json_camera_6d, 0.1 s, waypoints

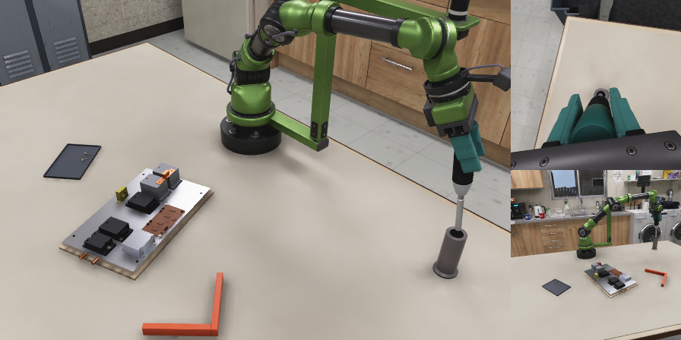R 366 -22 845, 44 82 36, -44 55 -71, 38. Camera 757, 0 -81 -59
{"arm": {"position": [0.366, -0.022, 0.845], "rotation": [0.781, -0.155, -0.605, -0.441, 0.549, -0.710], "gripper": 0.038}}

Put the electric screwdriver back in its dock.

{"arm": {"position": [0.366, -0.020, 0.846], "rotation": [0.782, -0.155, -0.604, -0.440, 0.550, -0.710], "gripper": 0.000}}
